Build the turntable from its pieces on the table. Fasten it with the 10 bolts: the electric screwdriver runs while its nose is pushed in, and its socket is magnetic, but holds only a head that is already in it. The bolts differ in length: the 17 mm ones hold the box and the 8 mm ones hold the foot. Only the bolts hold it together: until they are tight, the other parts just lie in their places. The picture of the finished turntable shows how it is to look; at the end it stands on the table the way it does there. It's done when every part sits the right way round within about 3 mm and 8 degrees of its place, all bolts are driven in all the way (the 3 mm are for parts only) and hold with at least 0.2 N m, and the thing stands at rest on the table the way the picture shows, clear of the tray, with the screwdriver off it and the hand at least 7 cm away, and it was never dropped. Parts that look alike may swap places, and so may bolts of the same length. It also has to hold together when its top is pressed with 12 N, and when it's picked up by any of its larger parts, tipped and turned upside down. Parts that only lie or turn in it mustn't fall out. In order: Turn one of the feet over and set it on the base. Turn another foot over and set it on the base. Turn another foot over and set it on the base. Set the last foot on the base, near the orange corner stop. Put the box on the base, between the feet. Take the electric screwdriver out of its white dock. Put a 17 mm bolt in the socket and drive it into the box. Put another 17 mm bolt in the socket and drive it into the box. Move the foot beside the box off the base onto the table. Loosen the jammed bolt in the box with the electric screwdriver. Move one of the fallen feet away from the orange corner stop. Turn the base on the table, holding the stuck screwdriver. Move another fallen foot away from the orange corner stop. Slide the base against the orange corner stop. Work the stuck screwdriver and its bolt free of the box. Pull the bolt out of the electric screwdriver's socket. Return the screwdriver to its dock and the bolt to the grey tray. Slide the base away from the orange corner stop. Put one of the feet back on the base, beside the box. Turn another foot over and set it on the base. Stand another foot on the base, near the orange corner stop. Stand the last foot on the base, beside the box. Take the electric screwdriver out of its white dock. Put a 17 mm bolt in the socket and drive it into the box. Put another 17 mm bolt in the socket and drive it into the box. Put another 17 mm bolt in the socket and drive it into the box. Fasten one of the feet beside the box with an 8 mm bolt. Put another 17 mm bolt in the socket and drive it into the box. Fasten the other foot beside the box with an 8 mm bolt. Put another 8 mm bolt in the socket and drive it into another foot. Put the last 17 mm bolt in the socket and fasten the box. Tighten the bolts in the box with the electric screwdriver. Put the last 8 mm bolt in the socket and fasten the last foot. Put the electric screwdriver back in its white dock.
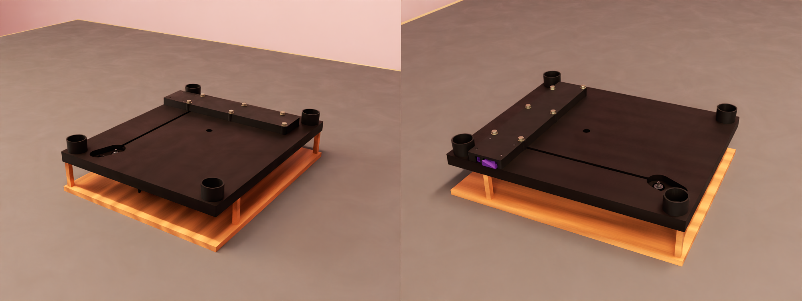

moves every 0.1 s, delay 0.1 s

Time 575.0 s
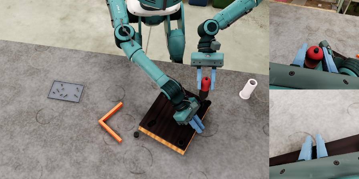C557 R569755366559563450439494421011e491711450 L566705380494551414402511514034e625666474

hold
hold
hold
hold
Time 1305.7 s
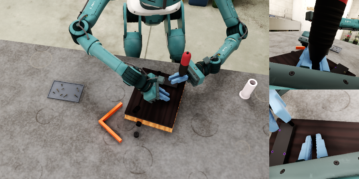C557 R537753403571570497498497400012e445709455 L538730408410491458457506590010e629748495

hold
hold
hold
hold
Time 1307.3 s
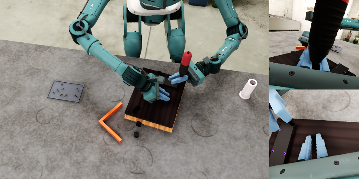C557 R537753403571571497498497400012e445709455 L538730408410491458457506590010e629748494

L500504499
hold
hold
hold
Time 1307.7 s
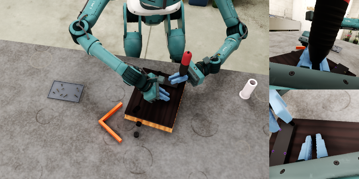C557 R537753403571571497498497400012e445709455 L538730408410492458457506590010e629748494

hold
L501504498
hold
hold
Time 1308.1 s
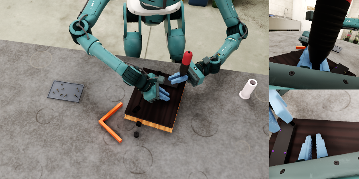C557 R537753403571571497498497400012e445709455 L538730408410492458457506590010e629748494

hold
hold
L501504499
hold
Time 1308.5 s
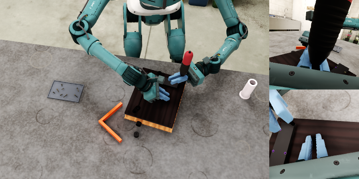C557 R537753403571571497498497400012e445709455 L538730408410492458457506590010e629748494

hold
hold
hold
hold
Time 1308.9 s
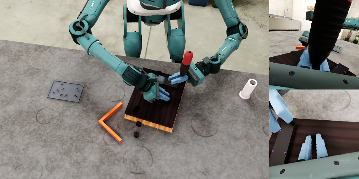C557 R537753403571571497498497400012e445709455 L538730408410492457457506590010e629748494

hold
hold
hold
L501504499
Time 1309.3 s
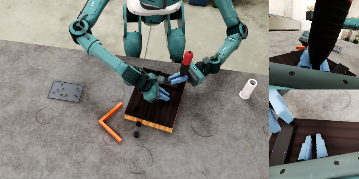C557 R537753403571571497498497400012e445709455 L538730408410492458457506590010e629748494

hold
hold
hold
hold
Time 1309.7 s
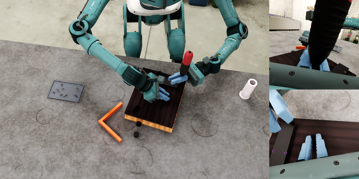C557 R537753403571571497498497400012e445709455 L538730408410492458457506590010e630748494

hold
hold
hold
L500503499
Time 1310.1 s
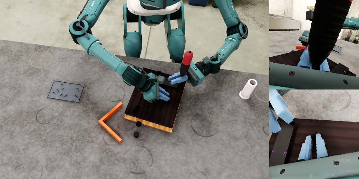C557 R537753403571571497498497400012e445709455 L538731408410493458457506590010e630748494

hold
hold
hold
hold
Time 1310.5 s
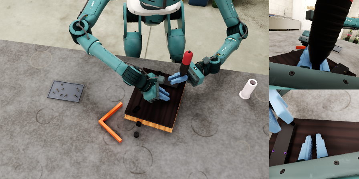C557 R537753403571571497498497400012e445709455 L538731408410492458457506590010e630748494

hold
hold
hold
hold
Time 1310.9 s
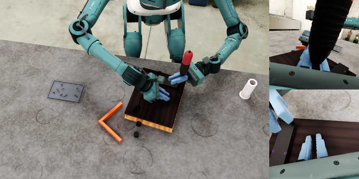C557 R537753403571571497498497400012e445709455 L538731408410493457457506590010e629748494

hold
hold
hold
hold
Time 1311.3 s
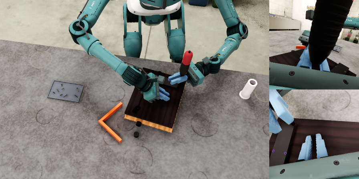C557 R537753403571571497498497400012e445709455 L538731408410493458457506590010e629748494

hold
hold
hold
hold
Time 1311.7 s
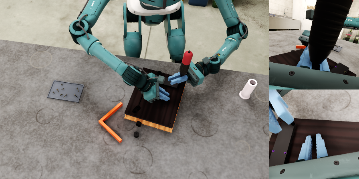C557 R537753403571571497498497400012e445709455 L538731408410493458457506590010e630748494

hold
hold
hold
hold
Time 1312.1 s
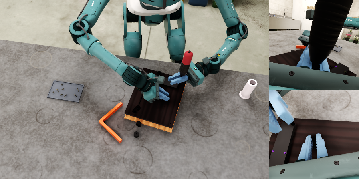C557 R537753403571571497498497400012e445709455 L538731408410493458457506590010e630748494

hold
hold
hold
hold
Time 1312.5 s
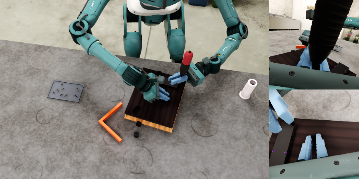C557 R537753403571571497498497400012e445709455 L538731408410493458457506590010e630748494

hold
hold
hold
hold
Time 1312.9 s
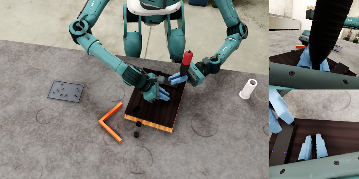C557 R537753403571571497498497400012e445709455 L538731408410493458457506590010e629748494

hold
hold
hold
hold
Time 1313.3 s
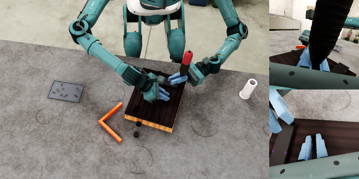C557 R537753403571571497498497400012e445709455 L538731408410493458457506590010e629748494

hold
hold
hold
hold
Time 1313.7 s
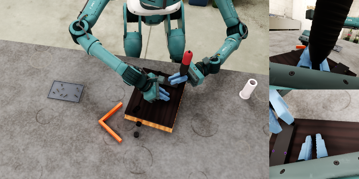C557 R537753403571571497498497400012e445709455 L538731408410493458457506590010e629748494

hold
hold
hold
hold
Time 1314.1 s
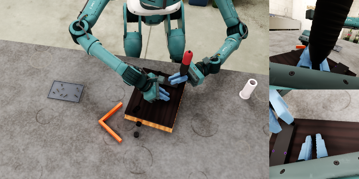C557 R537753403571571497498497400012e445709455 L538731408410493458457506590010e629748494

hold
hold
hold
hold
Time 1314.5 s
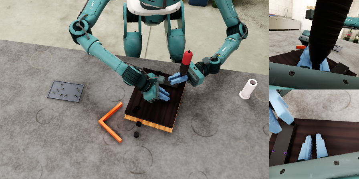C557 R537753403571571497498497400012e445709455 L538731408410493458457506590010e629748494

hold
hold
hold
hold
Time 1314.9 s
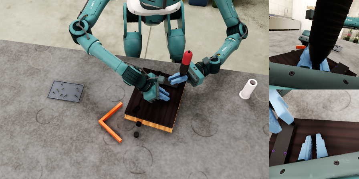C557 R537753403571571497498497400012e445709455 L538731408410493458457506590010e629748494

hold
hold
hold
hold
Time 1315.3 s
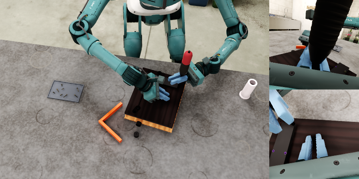C557 R537753403571571497498497400012e445709455 L538731408410493458457506590010e629748494

hold
hold
hold
hold
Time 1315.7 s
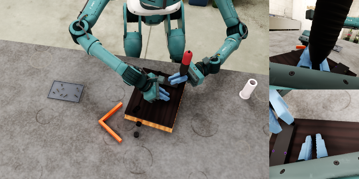C557 R537753403571571497498497400012e445709455 L538731408410493458457506590010e630748494

hold
hold
hold
hold
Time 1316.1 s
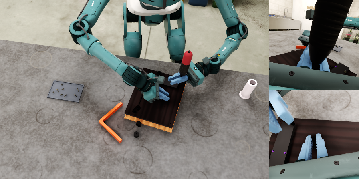C557 R537753403571571497498497400012e445709455 L538731408410493458457506590010e629748494

hold
hold
hold
hold
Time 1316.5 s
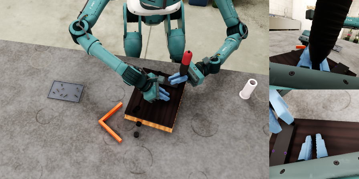C557 R537753403571571497498497400012e445709455 L538731408410493458457506590010e629748494

hold
hold
hold
hold
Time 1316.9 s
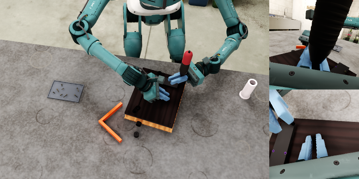C557 R537753403571571497498497400012e445709455 L538731408410493458457506590010e630748494

hold
hold
hold
hold
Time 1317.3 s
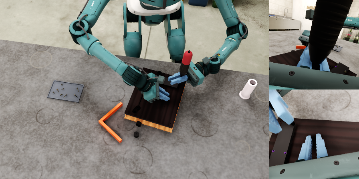C557 R537753403571571497498497400012e445709455 L538731408410493458457507590010e629748494

hold
hold
hold
hold
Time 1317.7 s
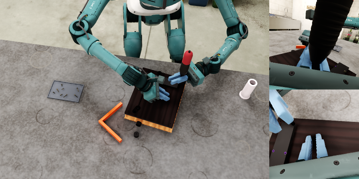C557 R537753403571571497498497400012e445709455 L538731408410493458457506590010e630748494

hold
hold
hold
hold
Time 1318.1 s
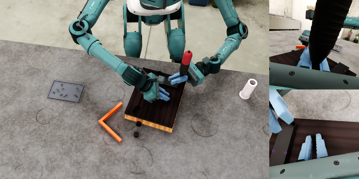C557 R537753403571571497498497400012e445709455 L538731408410493458457507590010e630748494

hold
hold
hold
hold
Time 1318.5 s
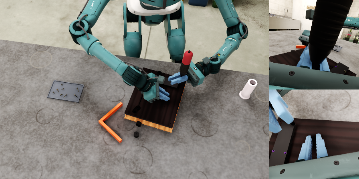C557 R537753403571571497498497400012e445709455 L538731408410493458457506590010e630748494

hold
hold
hold
hold
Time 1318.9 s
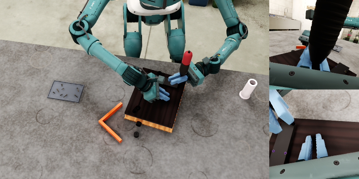C557 R537753403571571497498497400012e445709455 L537731408410493458457506590010e629748494

hold
hold
hold
hold
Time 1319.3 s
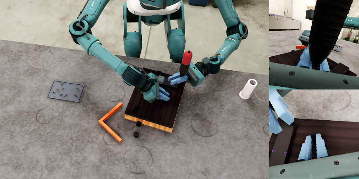C557 R537753403571571497498497400012e445709455 L537731408410493458457506590010e629748494

hold
hold
hold
hold
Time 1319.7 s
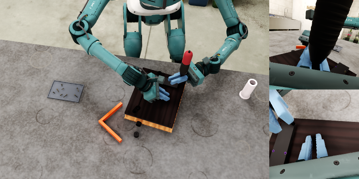C557 R537753403571571497498497400012e445709455 L538731408410493458457507590010e629748494

hold
hold
hold
hold
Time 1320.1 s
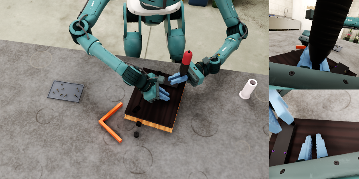C557 R537753403571571497498497400012e445709455 L538731408410493458457506590010e629748494

hold
hold
hold
hold
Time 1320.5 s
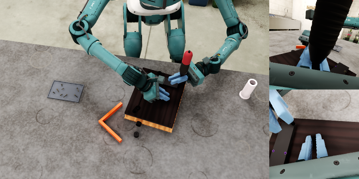C557 R537753403571571497498497400012e445709455 L538731408410493458457506590010e630748494

hold
hold
hold
hold
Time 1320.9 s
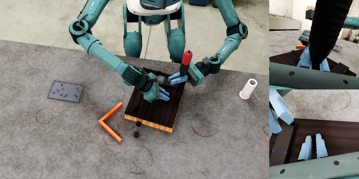C557 R537753403571571497498497400012e445709455 L538731408410493458457507590010e629748494

hold
hold
hold
hold
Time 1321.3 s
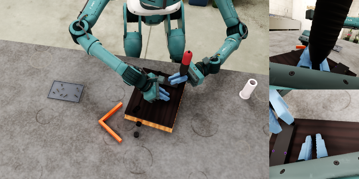C557 R537753403571571497498497400012e445709455 L538731408410493458457506590010e629748494

hold
hold
hold
hold
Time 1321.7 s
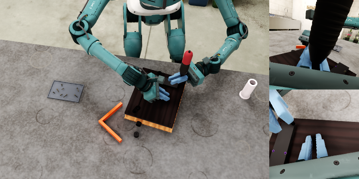C557 R537753403571571497498497400012e445709455 L538731408410493458457506590010e629748494

hold
hold
hold
hold
